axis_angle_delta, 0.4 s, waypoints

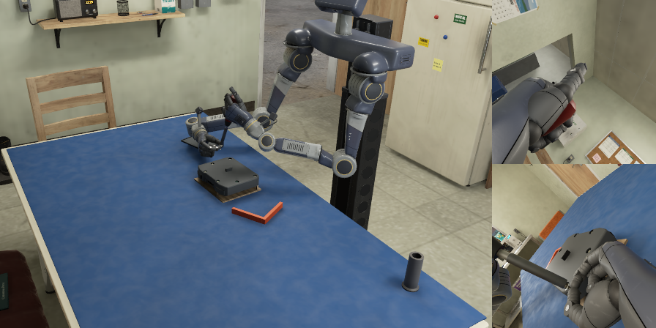R 469 -158 840, -52 85 -9, 85 52 -2, 0, tips 17 39 106, 19 52 108, 7 45 63, -10 43 56, -22 42 51. L 425 -160 1063, -22 -86 46, -93 4 -37, 0, tips 69 -94 79, 21 -46 89, 5 -34 78, -11 -29 64, -27 -38 72. Base. Camera 1361 1496 1728, -46 -76 -45, -86 51 2

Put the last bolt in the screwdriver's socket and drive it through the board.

right position: 0.0 0.0 0.0; thumb: 0.3 2.1 -1.5; index: 0.5 -2.0 -1.7; middle: 0.0 0.0 0.0; ring: 0.0 0.0 0.0; little: 0.0 0.0 0.0
left position: -0.2 0.0 0.1; rotation: 0.74 -0.65 -0.18 0.2; gripper: 0.0; thumb: -0.4 -0.2 0.1; index: 0.0 0.2 -0.5; middle: 0.0 -0.2 -0.6; ring: 0.0 -0.2 -0.5; little: 0.0 -0.1 -0.2
base: 0.0 0.0 0.0
